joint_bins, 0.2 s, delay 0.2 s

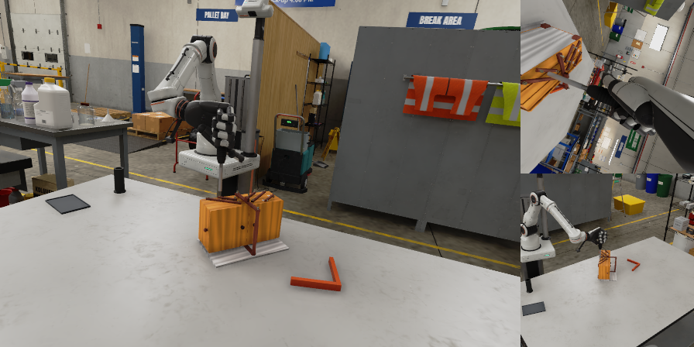R joints -27 26 97 -71 -79 5, 560 526 319, 48 82 -33, -86 51 1, 0, tips 92 136 113, 31 50 89, 8 51 79, -17 52 69, -42 62 70. Torso joints 482. Base. Camera 1172 1025 503, -81 -51 -30, -56 82 10

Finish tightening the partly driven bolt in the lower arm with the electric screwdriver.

127 127 128 128 129 129 1 128 128 128 128 128 128 128 128 128 128 128 128 128 128 128 128 128 128 128
